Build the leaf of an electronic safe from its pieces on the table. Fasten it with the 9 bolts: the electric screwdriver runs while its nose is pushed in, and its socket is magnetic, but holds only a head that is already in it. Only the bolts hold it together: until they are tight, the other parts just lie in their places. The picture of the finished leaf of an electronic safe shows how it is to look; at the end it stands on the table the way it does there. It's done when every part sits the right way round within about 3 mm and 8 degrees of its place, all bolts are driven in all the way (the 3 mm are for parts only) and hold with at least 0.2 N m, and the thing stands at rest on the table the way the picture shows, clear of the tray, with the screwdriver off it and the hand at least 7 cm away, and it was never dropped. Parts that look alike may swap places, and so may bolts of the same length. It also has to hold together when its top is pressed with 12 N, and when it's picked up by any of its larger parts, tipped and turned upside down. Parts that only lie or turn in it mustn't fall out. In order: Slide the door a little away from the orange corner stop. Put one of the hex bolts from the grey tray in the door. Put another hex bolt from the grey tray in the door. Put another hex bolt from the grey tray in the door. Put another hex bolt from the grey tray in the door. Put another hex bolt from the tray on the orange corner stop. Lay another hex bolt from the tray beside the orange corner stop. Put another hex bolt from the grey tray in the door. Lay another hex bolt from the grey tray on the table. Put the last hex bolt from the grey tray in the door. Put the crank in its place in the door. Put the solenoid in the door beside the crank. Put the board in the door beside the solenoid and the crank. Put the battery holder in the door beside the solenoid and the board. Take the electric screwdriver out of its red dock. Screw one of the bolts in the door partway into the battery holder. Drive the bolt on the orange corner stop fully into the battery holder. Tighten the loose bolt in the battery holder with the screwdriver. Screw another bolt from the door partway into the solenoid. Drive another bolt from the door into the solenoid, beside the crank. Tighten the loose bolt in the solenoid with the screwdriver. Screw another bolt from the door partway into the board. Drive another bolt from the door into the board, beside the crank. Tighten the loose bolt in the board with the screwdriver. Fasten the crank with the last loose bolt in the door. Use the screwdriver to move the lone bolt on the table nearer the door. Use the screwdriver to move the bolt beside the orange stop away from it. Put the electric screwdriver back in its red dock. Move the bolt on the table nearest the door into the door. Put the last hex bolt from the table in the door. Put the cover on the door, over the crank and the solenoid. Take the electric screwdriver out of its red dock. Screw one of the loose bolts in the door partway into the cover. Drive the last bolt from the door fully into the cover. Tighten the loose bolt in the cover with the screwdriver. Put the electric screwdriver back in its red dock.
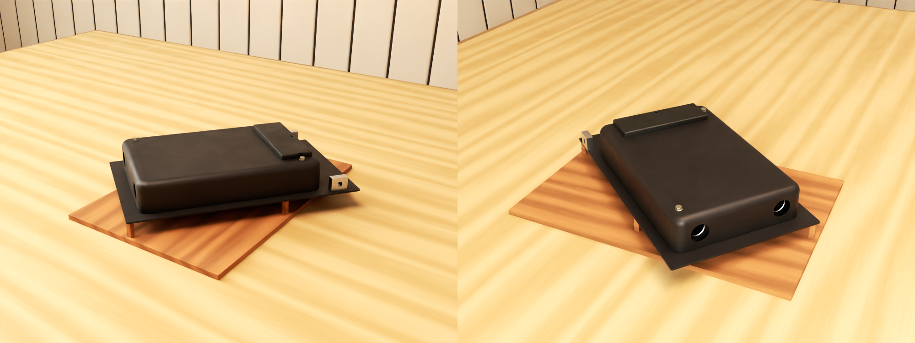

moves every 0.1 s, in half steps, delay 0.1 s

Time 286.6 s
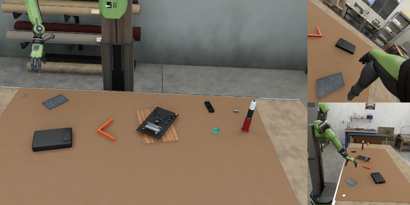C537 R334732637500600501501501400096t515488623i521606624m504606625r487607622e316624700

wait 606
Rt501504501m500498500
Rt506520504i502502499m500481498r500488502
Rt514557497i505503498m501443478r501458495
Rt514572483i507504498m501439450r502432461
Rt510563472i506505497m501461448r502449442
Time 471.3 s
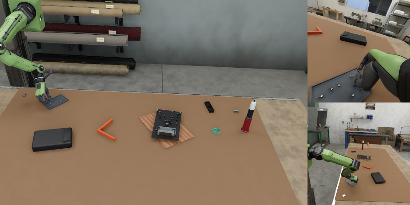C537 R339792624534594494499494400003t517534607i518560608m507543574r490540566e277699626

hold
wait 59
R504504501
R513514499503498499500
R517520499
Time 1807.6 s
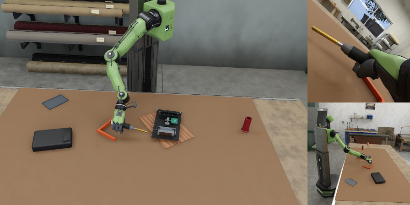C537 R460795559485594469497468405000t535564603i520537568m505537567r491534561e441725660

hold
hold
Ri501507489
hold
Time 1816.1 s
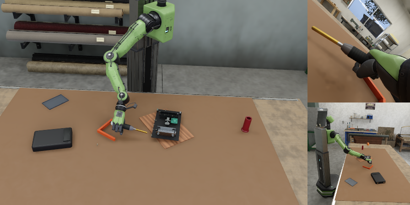C537 R459795559485594469497468405000t535564603i520537568m505537567r491534561e440726659

hold
hold
hold
hold
hold
Rr499510493
hold
hold
hold
hold
hold
hold
hold
hold
hold
Ri500507489
hold
hold
hold
Ri501507489
hold
hold
hold
hold
hold
Ri502507489
hold
hold
hold
hold
hold
hold
hold
Ri501507489
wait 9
Rm500508489
hold
hold
hold
hold
hold
hold
hold
Rr500510493
hold
hold
hold
Rm500509490
Ri500507489
hold
hold
hold
Rr499509492
Ri501507489
hold
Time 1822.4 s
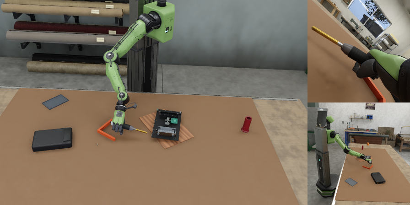C537 R459795559485594469497468405000t535564603i519537568m505537568r491534561e440726659

hold
hold
hold
Ri502507489m501508490
hold
hold
hold
hold
Rr499510493
hold
hold
hold
Ri501507489m500508489
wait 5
Rm500509490
hold
Ri500507489
hold
hold
hold
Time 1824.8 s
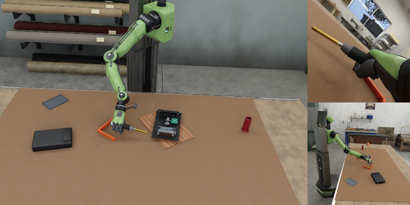C537 R459795559485594469497468405000t535564603i520537568m505537567r491534561e440726659

hold
hold
Ri501507488
hold
hold
hold
Ri502507489
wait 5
Ri501507489
hold
hold
hold
Rm499508490
hold
hold
hold
R504502501m500508490
R509506503501500498500
R513510505
R516510503501500498500m501508490
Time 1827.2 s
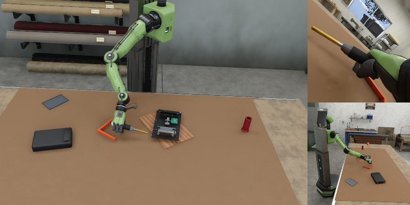C537 R460796559485594469496468405000t535564603i520537568m505537567r491534561e440727659

R515512505503500499500
R511510504
R508508503501500498500
R506506502
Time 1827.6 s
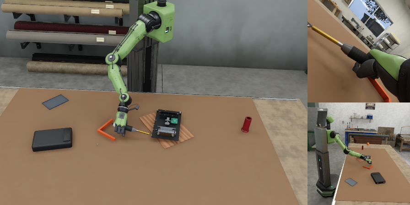C537 R463799560486594470496469405000t535564603i520537568m506537567r491534561e443730660

R506502502501500498500
hold
hold
hold
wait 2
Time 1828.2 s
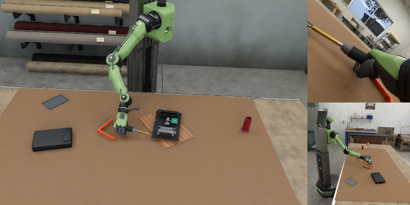C537 R464799560486594470496469405000t535564603i520537568m505537567r491534561e444731660

hold
hold
hold
hold
hold
hold
hold
Rm500508489
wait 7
Rm500509490
hold
hold
hold
hold
Ri500508490
hold
hold
hold
Ri501507489
Rr499509492
hold
Ri502507489
hold
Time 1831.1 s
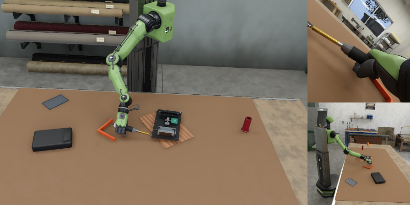C537 R464799560486594470496469405000t535564603i520537568m505537568r491534561e444731660

hold
hold
hold
hold
hold
hold
Ri501507489
hold
hold
Rr500510493
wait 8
Rr499510493
hold
Rm500508489
hold
hold
hold
hold
hold
Rr499509492
hold
hold
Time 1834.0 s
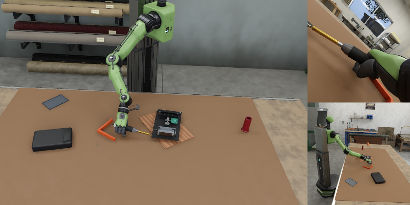C537 R464799560486594470496469405000t535564603i520537568m505537567r491534561e444731660

hold
hold
hold
hold
hold
Rr499510493
hold
Rm501509490
hold
hold
hold
hold
hold
Rm500509490
hold
hold
hold
hold
hold
hold
hold
hold
Rm500508490
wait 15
Rm499508489
hold
hold
hold
hold
Rm500509490
hold
Rm501509490
hold
hold
hold
hold
hold
hold
Rr500510493
hold
hold
hold
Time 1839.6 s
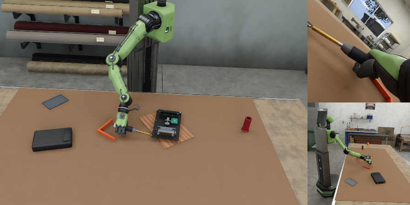C537 R464799560486594470496469405000t535564603i520537568m506537568r491534561e444731660

Ri500507489
hold
hold
hold
Ri501507489r499509492
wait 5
Rr499510493
Ri502507489
R501498503m500508489
R506478500497502497500
R513452498493502495500
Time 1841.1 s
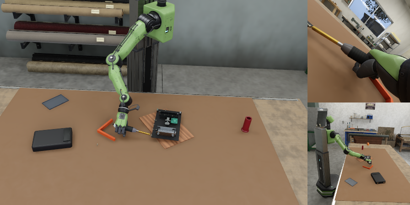C537 R464799560486594470496469405000t535564603i520537568m506537567r491534561e444731660

R526424498490502492500
R537414502488502492500
R549418511491502490500
R556438522494502487500
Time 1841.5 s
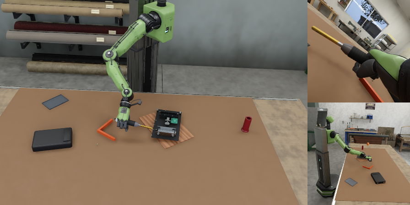C537 R468786559490593464493464407000t535564603i520537568m505537567r491534561e438721657

R544486520499500489500i501507489
R522536510506500496500
R508548503507500498500
R504524499
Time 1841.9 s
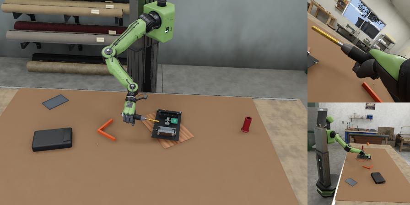C537 R477781562495593463490463408000t535564603i520537568m505537567r491534561e438720657

hold
hold
Rm500509490
hold
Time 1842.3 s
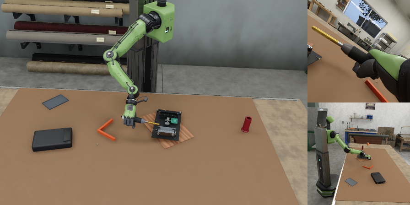C537 R477785561495593464490464407000t535564603i520537568m505537567r491534561e439723658

R499500502 B500500496
R483498507500504500500 B500500483
R452498511500508500500 B500500467
R429498517501510498500 B500500459
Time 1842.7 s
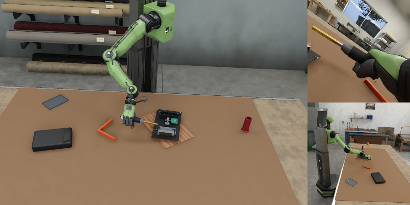C537 R473785562494593465488464407000t535564603i520537568m505537567r491534561e437722659

R441500516501508498500 B500500466
R492500506501502498500
R548500489500494500500
R572500482500490500500
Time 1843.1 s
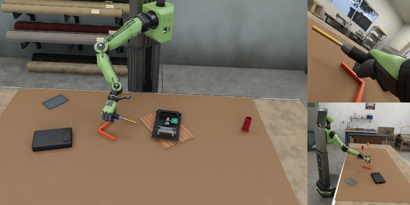C537 R446784569490593466475464410000t535564603i520537568m505537567r491534561e424714665

R557500486500492500500
R526498496500496500500i500507489
R508498500
R501498502
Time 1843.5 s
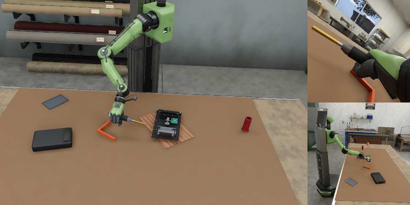C537 R458785565491593465481464409000t535564603i520537568m505537567r491534561e430723665

hold
hold
R500500502i501507489
R500498502
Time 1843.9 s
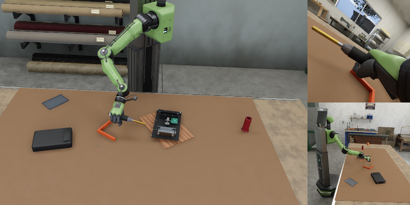C537 R458784565491593465481464409000t535564603i519537568m505537567r491534561e430723665

hold
hold
R501498502
Ri502507489
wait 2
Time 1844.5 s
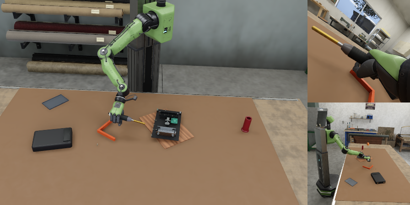C537 R457784565491593465481464409000t535564603i520537568m505537567r491534561e429723665

hold
hold
hold
hold
hold
hold
Ri501507488
hold
Rr499509492
hold
Ri501507489
hold
hold
hold
hold
hold
Rr499510493
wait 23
Ri501507490
hold
hold
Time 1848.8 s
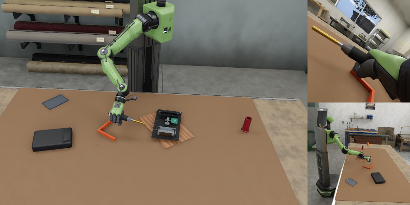C537 R457784565491593465481464409000t535564603i520537568m505537567r490534561e429723665

R504498507501496502500r500510493
R511498523504490507500
R517502535507484512500
R516516539509482512500
R513532534510484511500
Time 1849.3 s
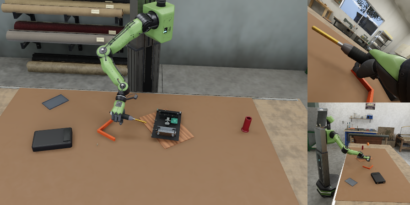C537 R459784569488593466488465407000t535564603i520537568m505537568r491534561e427720666

R506542520509492504500
R503542507
R503536503505498497500r499510493
R505526503
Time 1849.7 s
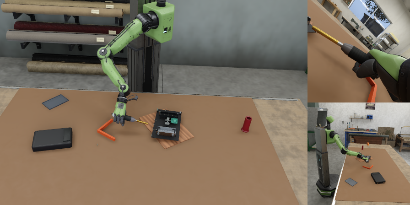C537 R461793573486595471496470405000t535564603i520537568m505537568r491534561e430727669

R503510503502500499500
R501502502m501508489
hold
hold
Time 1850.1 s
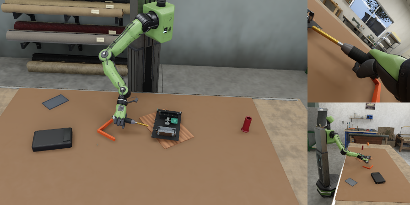C537 R461795573487595472497471404000t535564603i520537568m506537567r491534562e431729669

Rm500508489
hold
Rr498509492
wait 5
Rr500510493
hold
hold
Ri500507489
hold
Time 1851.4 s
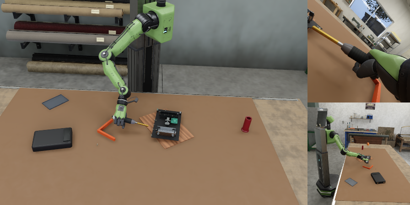C537 R461795573487595472497471404000t535564603i520537568m506537567r491534561e431729669

hold
Ri501507489
Rm500509490
hold
hold
hold
hold
hold
hold
hold
hold
hold
Rr499509493
Ri502507489
hold
hold
hold
Ri501507489
hold
hold
hold
hold
hold
hold
Rm499508490
hold
hold
hold
Ri501507489
Rm500509490
hold
hold
Rm501508490
hold
hold
hold
hold
hold
hold
hold
hold
hold
hold
hold
hold
hold
hold
Rm500508489
hold
hold
hold
hold
hold
hold
hold
Rm500509490
hold
hold
hold
hold
hold
hold
hold
hold
hold
hold
Ri500507489
hold
hold
Ri501507489
hold
hold
hold
hold
hold
hold
hold
hold
hold
Ri502507489
hold
hold
hold
Ri501507489
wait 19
Ri500507489
hold
hold
Ri501507489
hold
hold
hold
hold
hold
hold
hold
hold
hold
hold
Ri502507489
hold
hold
hold
hold
Ri501507489
hold
hold
hold
hold
hold
hold
hold
hold
hold
hold
hold
hold
hold
hold
hold
hold
Ri500507489
hold
hold
hold
